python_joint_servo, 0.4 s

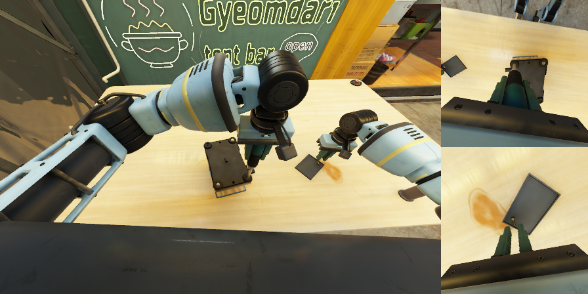R joints 74 51 -55 76 67 -87 24, 538 -425 43, -1 0 -100, 10 100 0, 15. L joints 104 -2 -73 94 81 -108 93, 399 -82 248, 1 0 -100, 0 100 0, 31. Torso joints 436. Base. Camera 171 3 579, 60 2 -80, 4 -100 0
right.servo_j([1.294, 0.894, -0.968, 1.332, 1.176, -1.521, 0.420])
right.gripper.move(0.015)
left.servo_j([1.814, -0.033, -1.272, 1.641, 1.412, -1.884, 1.623])
left.gripper.move(0.031)
torso.move(0.436)
base.move(0.000, 0.000, 0.000)

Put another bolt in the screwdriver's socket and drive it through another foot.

right.servo_j([1.295, 0.894, -0.968, 1.331, 1.176, -1.522, 0.419])
left.servo_j([1.807, -0.031, -1.279, 1.642, 1.406, -1.877, 1.620])
left.gripper.move(0.000)
